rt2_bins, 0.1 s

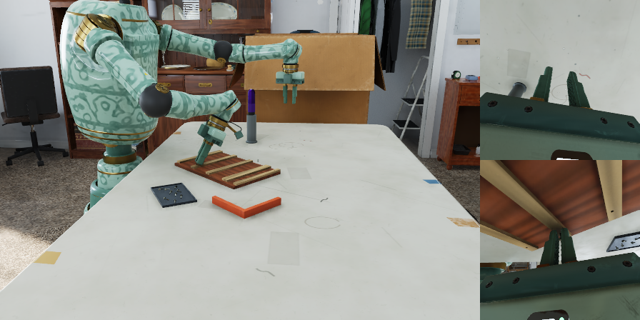R 366 -191 31, -42 -24 -88, 50 -86 0, 6. L 650 298 152, 0 0 -100, 97 -26 0, 26. Base. Camera 682 -1514 458, -13 94 -30, 99 13 -1

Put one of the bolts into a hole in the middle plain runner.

0 128 128 128 129 128 128 206 128 128 128 128 128 128 195 128 128 128
